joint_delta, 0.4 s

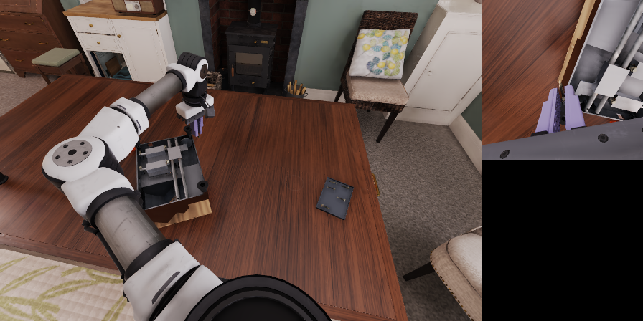R joints -64 94 89 79 92 92 105, 788 269 178, 1 10 -100, -87 49 4, 8. Torso joints 643. Base. Head 11 48. Camera 247 15 673, 66 13 -74, 19 -98 0

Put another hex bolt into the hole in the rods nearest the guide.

R474477520460601438567492 T510 B500500500
